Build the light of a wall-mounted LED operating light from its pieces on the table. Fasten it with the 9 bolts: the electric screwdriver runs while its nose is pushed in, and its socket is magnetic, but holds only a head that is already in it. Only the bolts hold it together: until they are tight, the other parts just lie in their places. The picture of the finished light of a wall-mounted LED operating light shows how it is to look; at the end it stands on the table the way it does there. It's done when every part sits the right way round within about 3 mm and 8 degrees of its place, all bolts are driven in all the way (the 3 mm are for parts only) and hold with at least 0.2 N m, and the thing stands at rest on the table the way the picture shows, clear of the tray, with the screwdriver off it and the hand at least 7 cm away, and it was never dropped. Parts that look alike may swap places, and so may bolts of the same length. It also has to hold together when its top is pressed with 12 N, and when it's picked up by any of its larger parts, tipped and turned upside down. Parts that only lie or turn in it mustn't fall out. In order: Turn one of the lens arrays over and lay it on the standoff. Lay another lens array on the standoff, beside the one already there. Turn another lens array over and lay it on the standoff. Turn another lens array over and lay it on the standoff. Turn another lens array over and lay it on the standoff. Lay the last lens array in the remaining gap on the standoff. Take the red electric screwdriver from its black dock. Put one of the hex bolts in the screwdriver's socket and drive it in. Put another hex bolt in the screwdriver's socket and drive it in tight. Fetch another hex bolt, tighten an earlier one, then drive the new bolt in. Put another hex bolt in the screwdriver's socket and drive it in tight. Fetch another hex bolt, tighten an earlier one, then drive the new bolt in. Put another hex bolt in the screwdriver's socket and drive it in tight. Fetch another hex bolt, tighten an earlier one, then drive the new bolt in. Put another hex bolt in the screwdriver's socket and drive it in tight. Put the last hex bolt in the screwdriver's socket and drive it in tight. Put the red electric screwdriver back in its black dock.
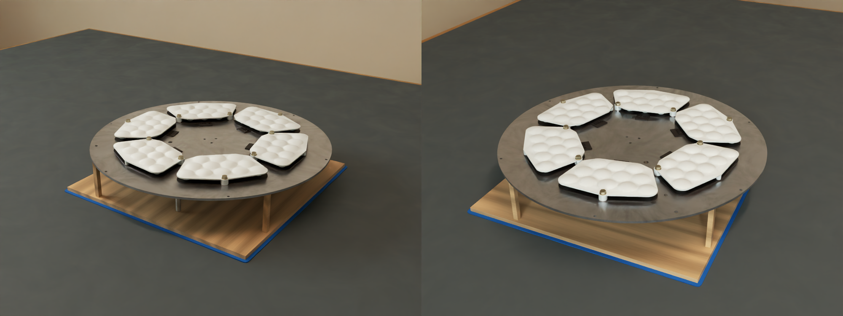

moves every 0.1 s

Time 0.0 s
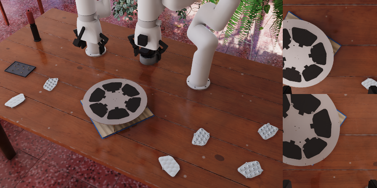C544 R445681505500600500410500544089e422612609 L505674481500600500590500456089e596614537

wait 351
R500500500500500500489
R496503501500504500500
R491507502500510500500
R483514504500519500500
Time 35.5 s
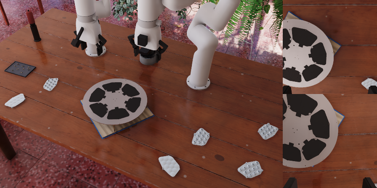C544 R443682505500600500412500548079e422612610 L505674481500600500590500456089e596615537

R476521506500528500500
R470526507500535500500
R470526507500536500500
R470525506499536500500
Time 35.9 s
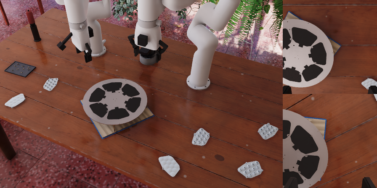C544 R431693508500600500446500584078e422612612 L505674481500600500590500456089e596615537

R468526507500537500500
R468526507500537500500
R468526507500537500500
R469526507499536501500
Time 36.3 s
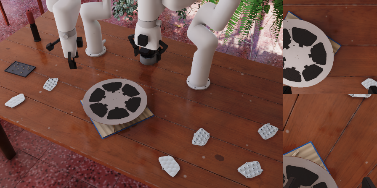C544 R417704511501600500500500600078e424612612 L505674481500600500590500456089e596615537

R469526506499536501500
R469528506500537500500
R468527506500537500500
R469526506500536501500
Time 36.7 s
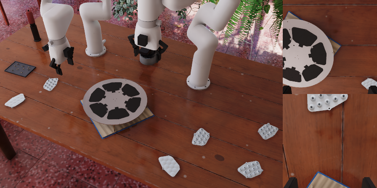C544 R404716513500600500553500585078e425612608 L505674481500600500590500456089e596615537

R469527506500537501500
R469528507499537500500
R469528507499537500500
R468529507500538501500
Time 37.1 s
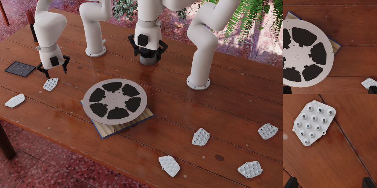C544 R390728516501600500590499544078e424611599 L505674481500600500590500456089e596615537

R468529506500536501500
R468531506499534500500
R472532506499531500500
R479528505500524501500
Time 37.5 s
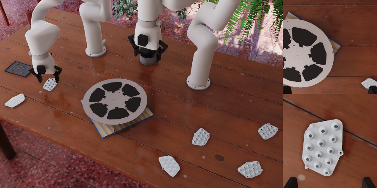C544 R379739518501600500600499500078e420613586 L505674481500600500590500456089e596615537

R488520503500513501500
R496511500499504501500
hold
hold
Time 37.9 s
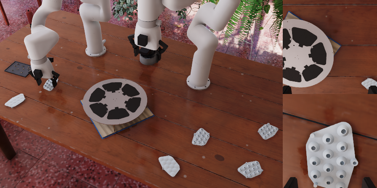C544 R374747519500600500598500482078e418615581 L505674481500600500590500456089e596615537

hold
hold
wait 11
R500503500
R500507500
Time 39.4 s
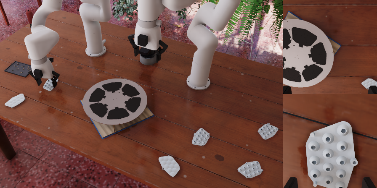C544 R374747519500600500598500482078e418615581 L505674481500600500590500456089e596615537

R500509501
R500507500
R500506500
R500505500
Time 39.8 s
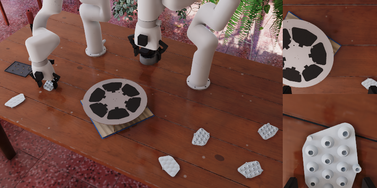C544 R374750519500600500598500482078e418616578 L505674481500600500590500456089e596615537

R500503500
R501502500
R500501500
hold
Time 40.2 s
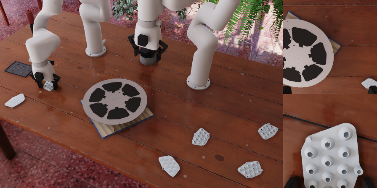C544 R374751519500600500598500482078e417616577 L505674481500600500590500456089e596615537

R500501500
R500500500500500500460
R500500500500500500460
R500500500500500500460
hold
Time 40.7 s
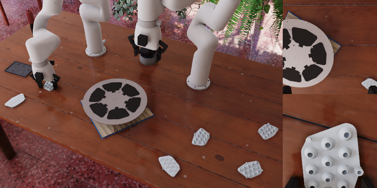C544 R374751519500600500598500482076e417616577 L505674481500600500590500456089e596615537

R500500500500500500460
R501502501500500500460
R501504501500500500490
R500504501500500500490
